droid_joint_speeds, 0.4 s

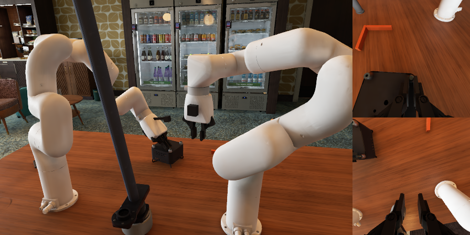R joints 56 -50 -10 154 -8 76 -111, 237 -169 239, 0 0 -100, -31 -95 0, 26. L joints 30 7 2 136 65 48 -125, 375 -4 115, -22 -65 -73, -95 30 3, 8. Camera -569 -264 582, 92 20 -33, 21 -98 -2

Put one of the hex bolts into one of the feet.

[0.00, 0.00, 0.00, 0.00, 0.00, 0.00, 0.00, 0.70, 0.00, 0.02, 0.00, 0.01, 0.02, -0.01, -0.03, 1.00]
